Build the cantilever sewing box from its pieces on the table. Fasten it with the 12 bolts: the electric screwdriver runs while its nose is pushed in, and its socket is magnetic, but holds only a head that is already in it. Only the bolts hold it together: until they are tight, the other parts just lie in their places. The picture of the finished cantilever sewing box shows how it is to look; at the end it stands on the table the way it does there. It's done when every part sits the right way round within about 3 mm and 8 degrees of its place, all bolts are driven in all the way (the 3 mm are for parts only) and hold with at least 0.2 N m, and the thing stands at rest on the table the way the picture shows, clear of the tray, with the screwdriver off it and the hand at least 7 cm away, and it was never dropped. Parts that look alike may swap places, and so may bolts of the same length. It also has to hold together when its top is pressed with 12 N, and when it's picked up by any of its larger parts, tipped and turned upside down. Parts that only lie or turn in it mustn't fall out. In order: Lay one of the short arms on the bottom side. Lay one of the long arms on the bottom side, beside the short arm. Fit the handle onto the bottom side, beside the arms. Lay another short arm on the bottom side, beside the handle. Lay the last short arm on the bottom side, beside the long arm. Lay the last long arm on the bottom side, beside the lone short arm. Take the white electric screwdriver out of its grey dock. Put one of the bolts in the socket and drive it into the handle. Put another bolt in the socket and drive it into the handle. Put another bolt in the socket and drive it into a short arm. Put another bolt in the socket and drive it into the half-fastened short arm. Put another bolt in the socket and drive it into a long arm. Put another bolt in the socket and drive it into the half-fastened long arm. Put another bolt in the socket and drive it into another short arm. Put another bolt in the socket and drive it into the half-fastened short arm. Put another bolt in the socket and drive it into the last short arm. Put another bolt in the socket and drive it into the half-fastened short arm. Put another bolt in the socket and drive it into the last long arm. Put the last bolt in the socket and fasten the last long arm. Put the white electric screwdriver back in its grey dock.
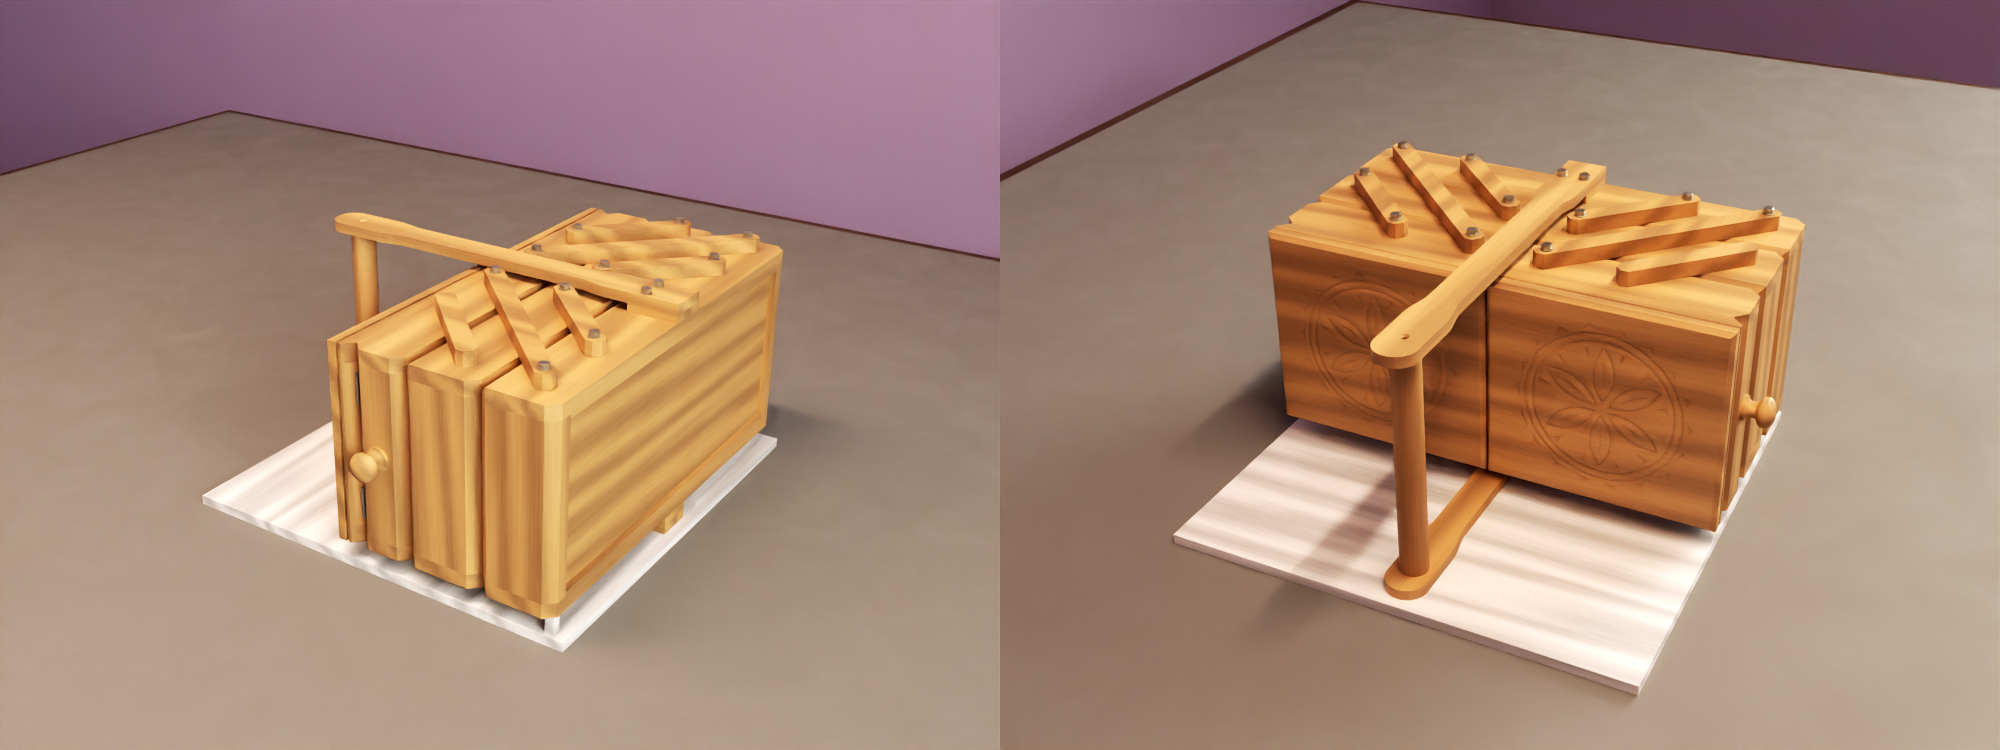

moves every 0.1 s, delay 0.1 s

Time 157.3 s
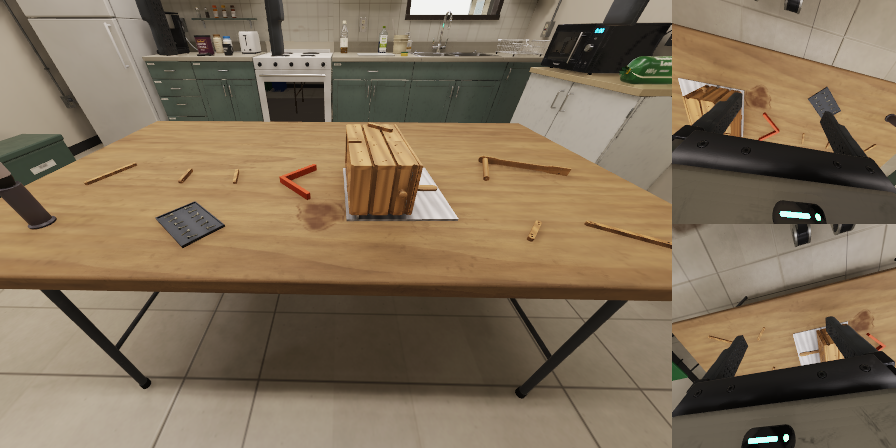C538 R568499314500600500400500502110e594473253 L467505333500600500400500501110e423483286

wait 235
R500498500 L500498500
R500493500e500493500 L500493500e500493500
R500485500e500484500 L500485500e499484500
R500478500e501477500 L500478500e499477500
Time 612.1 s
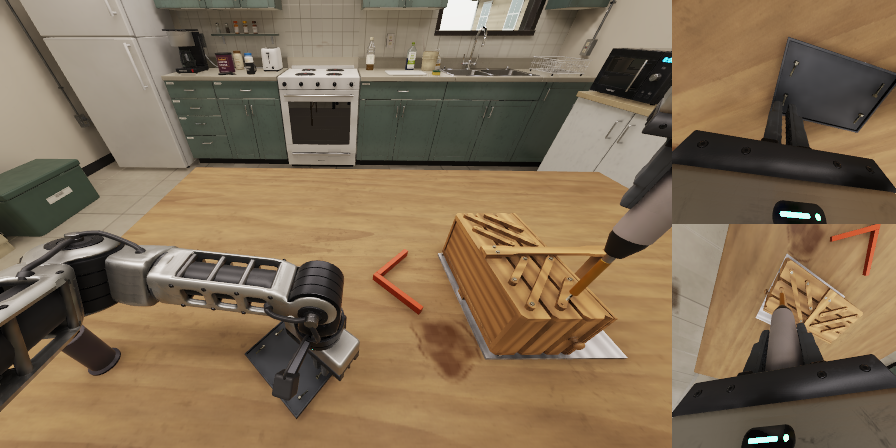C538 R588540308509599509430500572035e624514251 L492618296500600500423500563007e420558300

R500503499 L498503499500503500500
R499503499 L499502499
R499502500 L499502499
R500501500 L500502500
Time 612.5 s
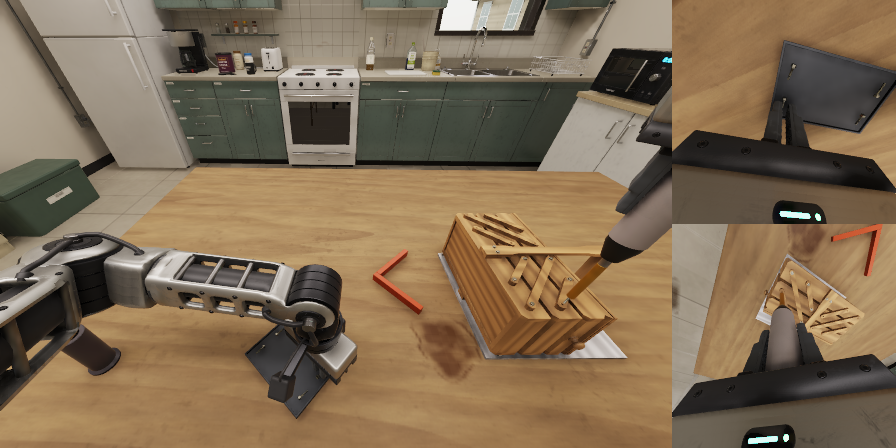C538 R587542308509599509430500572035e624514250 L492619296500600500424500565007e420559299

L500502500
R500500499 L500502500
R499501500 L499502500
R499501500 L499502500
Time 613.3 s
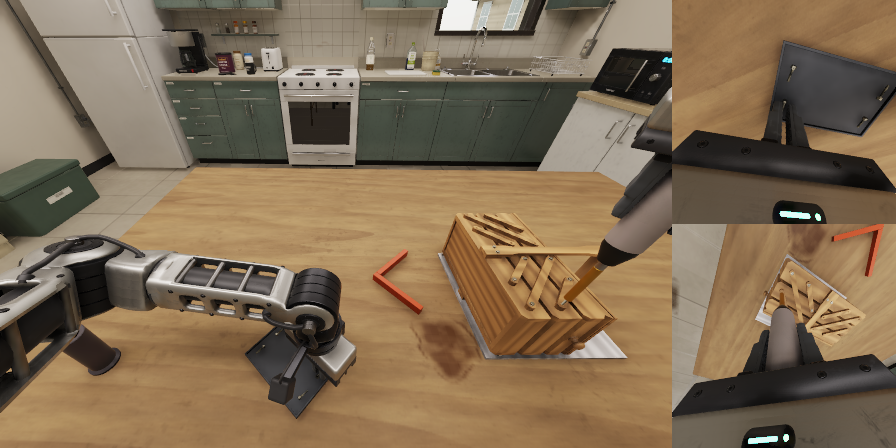C538 R588543308509599509430500572035e624515250 L492621296500600500424500565007e420559299

hold
hold
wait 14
R500500500 L500500500
R500502500 L500499500
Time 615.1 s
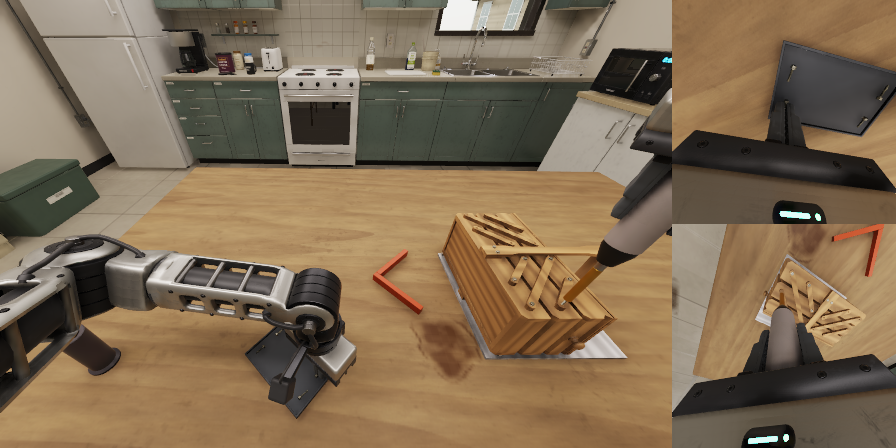C538 R588544308509599509430500572035e624515250 L492620296500600500424500565001e420559299

R500503499 L500496500
R500504499 L501492500500499499500
R500504500 L503487502500495496500
R500505500 L505484504499490494500
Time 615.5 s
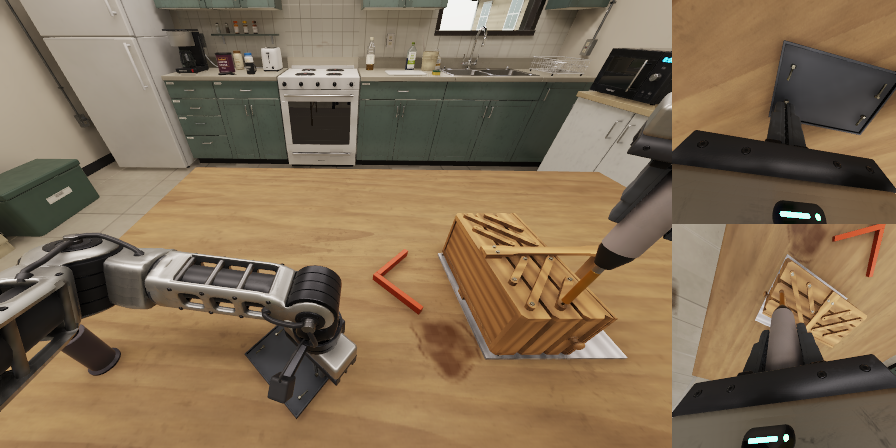C538 R588545308509599509430500572035e625516250 L492618296501600500423501564001e419558299

R500506500 L509482507498483490500
R500505500 L513481509497478486500
L516481511494474483500
L517481513492471481500
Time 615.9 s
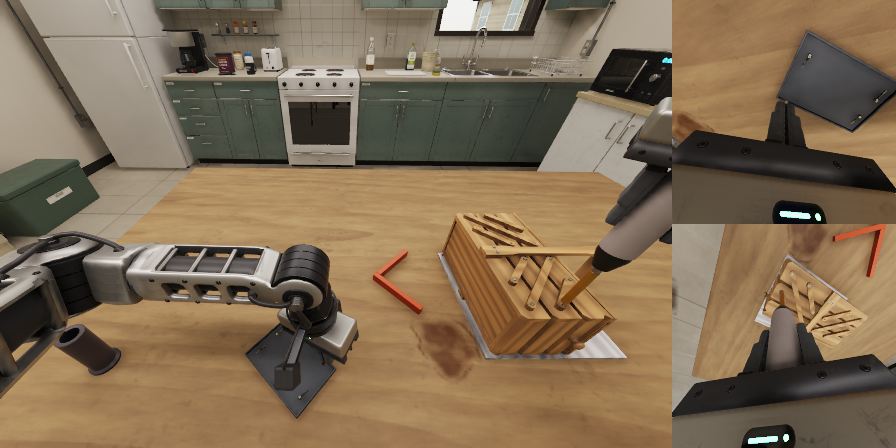C538 R588546308509599509430500572035e625516250 L496610299518598499411517541001e414559297

L517481514490470480500
R501504500 L517480513488471480500
L517479513486472481500
L517479514484472481500
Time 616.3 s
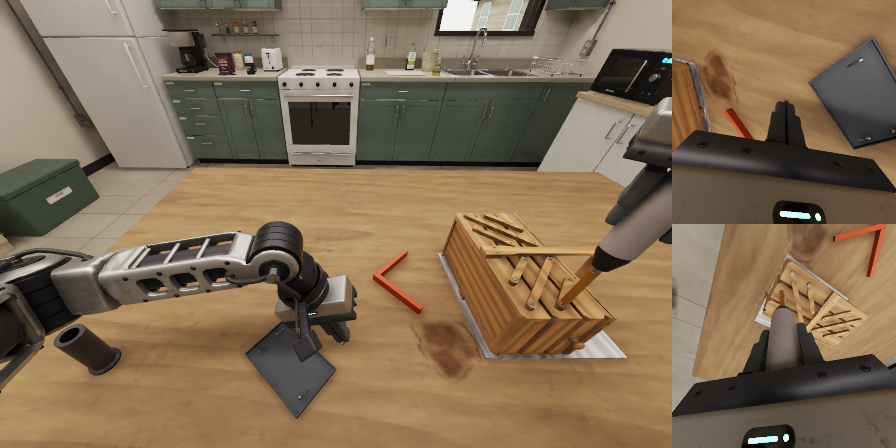C538 R588546308509599509430500572035e625517250 L503602305546589498411546496001e408563292

R500504500 L518479514481474480500
L517479514480475480500
L517478514478477480500
R501504500 L516478514476478481500
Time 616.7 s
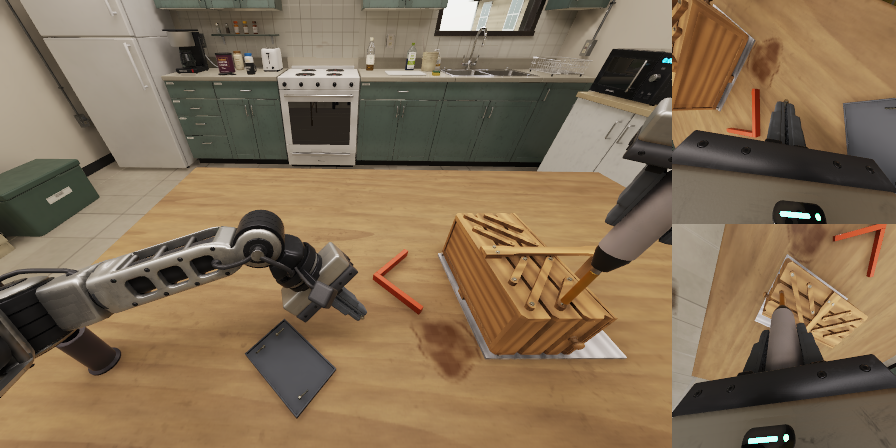C538 R588546308509599509430500572035e625516250 L511593311570571498437561451001e405568287

L516478514475481481500
L517477514474483480500
R500504500 L516478514472484480500
L515478514471486481500
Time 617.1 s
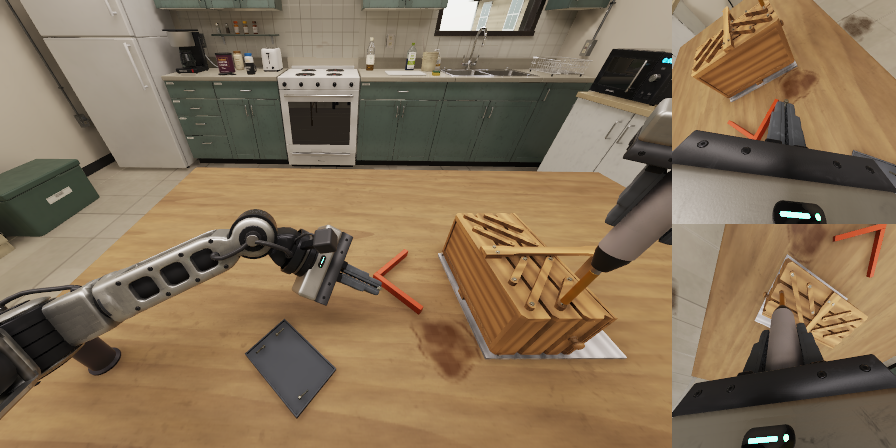C538 R588546308509599509430500572035e625517250 L517583317588547497472548417001e408574284

R500505500 L514478513472489482500
L513480513474492483500
L510484510478494486500
L508487508482496489500
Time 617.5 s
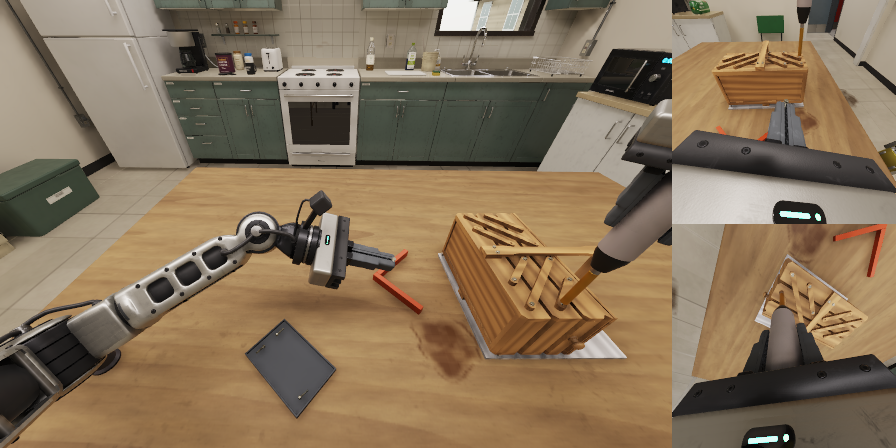C538 R587546308509599509430500572035e625517250 L523574322598521498494514401001e413580282

L505491505489497493500
L503496502494498496500
hold
hold
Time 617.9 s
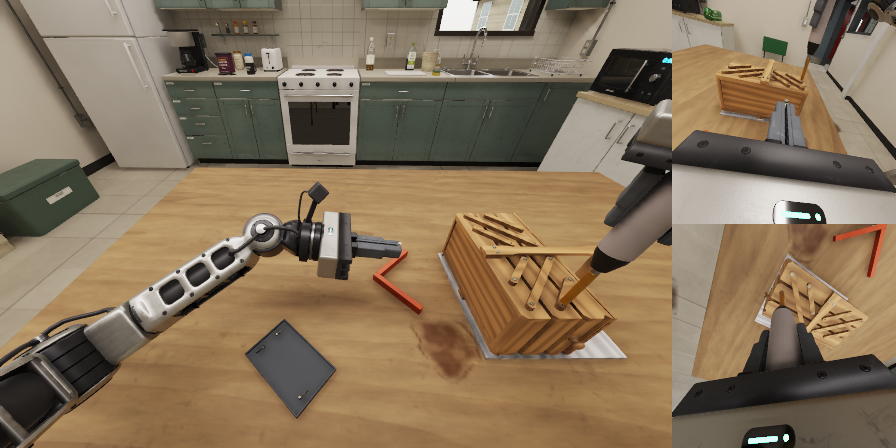C538 R587546308509599509430500572035e625517250 L525571324599511499499500400001e415582281

hold
hold
R501505500
hold
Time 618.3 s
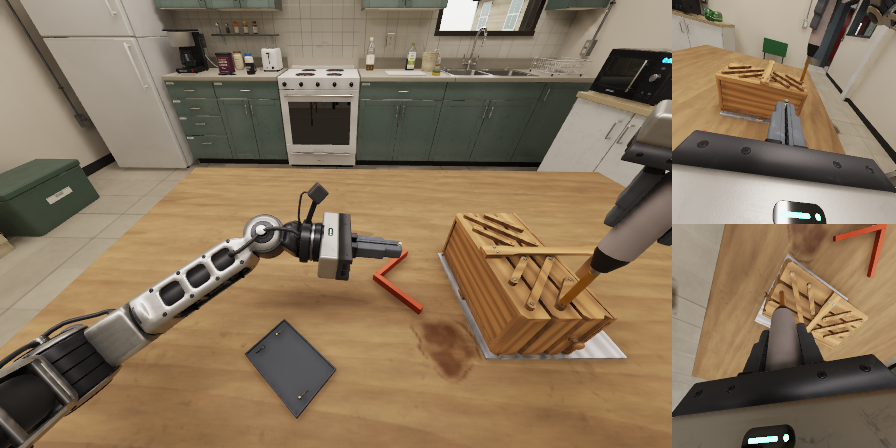C538 R587546308509599509430500572035e625517250 L525571324599511499499500400001e415582281

hold
L500500501
hold
hold
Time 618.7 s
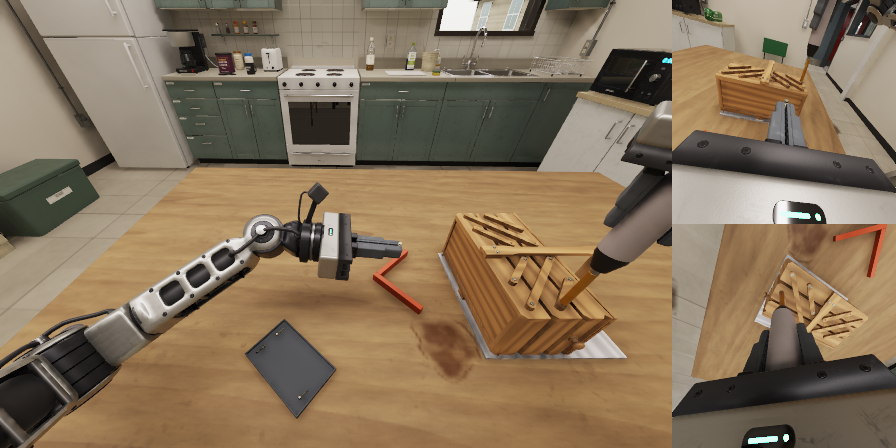C538 R588547308509599509430500572035e625517250 L525571324599511499499500400001e415582282

hold
hold
hold
hold
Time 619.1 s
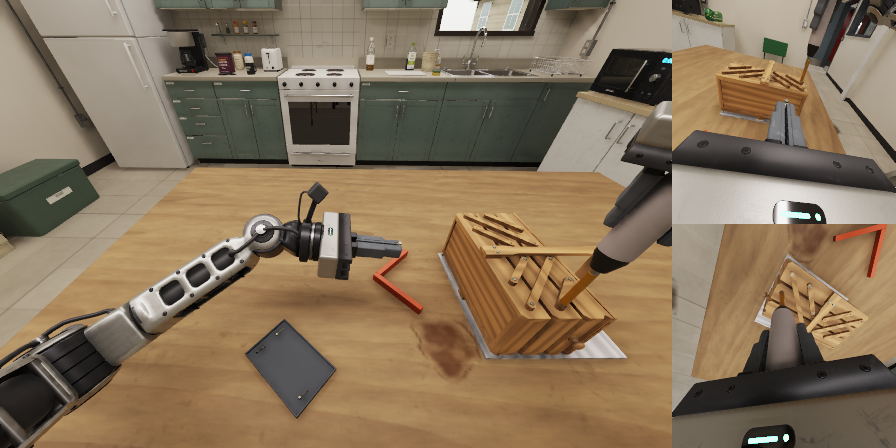C538 R588547308509599509430500572035e625517250 L525571324599511499499500400001e415582282

hold
hold
R501505500
hold
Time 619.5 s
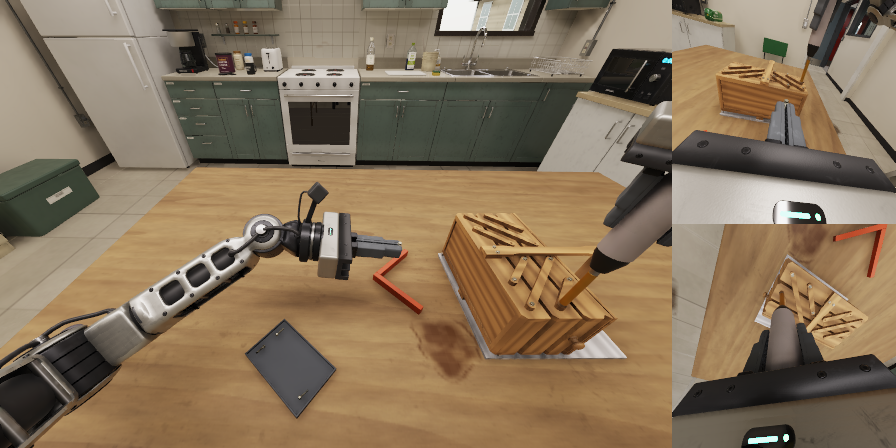C538 R588547308509599509430500572035e625517250 L525571324599511499499500400001e415582282

hold
hold
hold
R500504500
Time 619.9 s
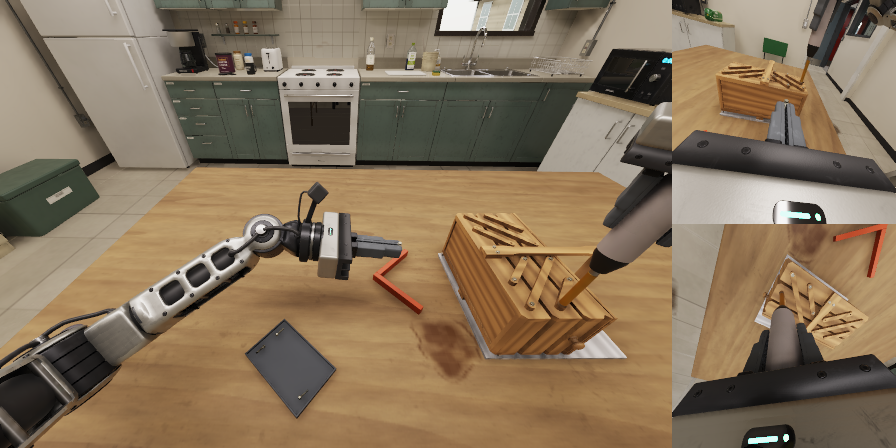C538 R588547308509599509430500572035e625517250 L525571324599511499499500400001e415582282

hold
hold
R501505500
hold
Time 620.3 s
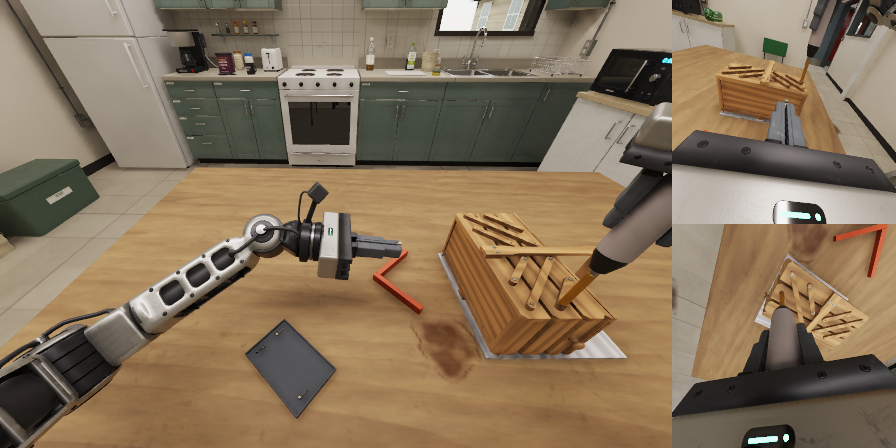C538 R588547308509599509430500572035e625517250 L525571324599511499499500400001e415582282

hold
hold
hold
hold
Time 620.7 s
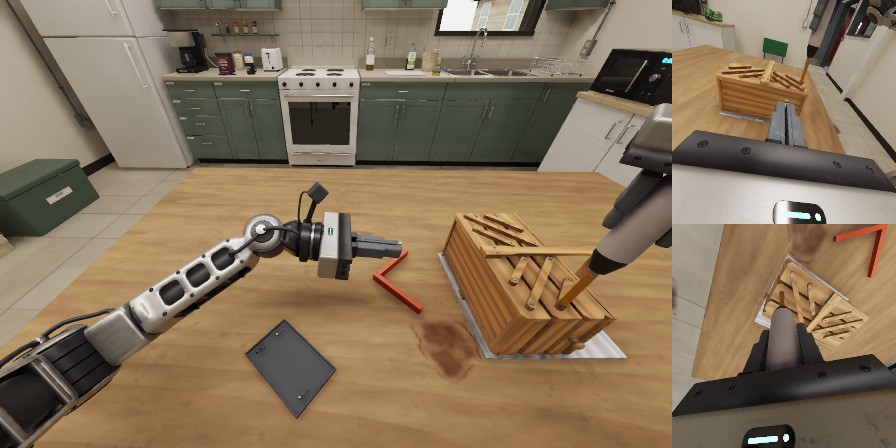C538 R588547308509599509430500572035e625517250 L525571324599511499499500400001e415582282

hold
hold
hold
hold
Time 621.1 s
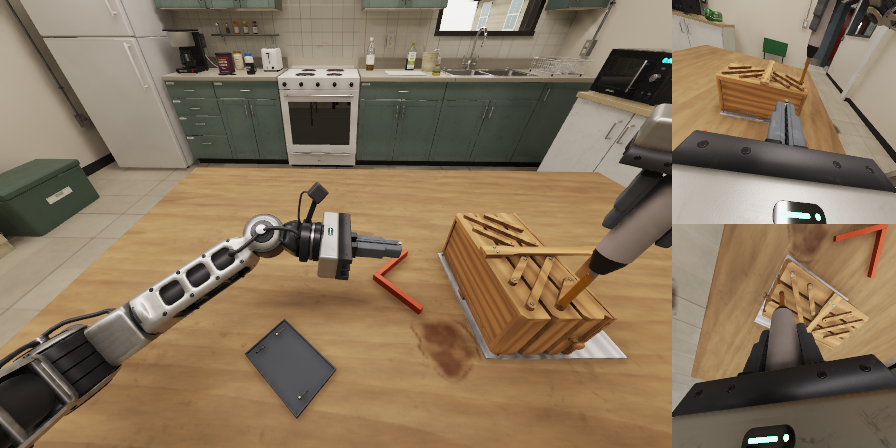C538 R588547308509599509430500572035e625517250 L525571324599511499499500400001e415582282

hold
hold
hold
hold
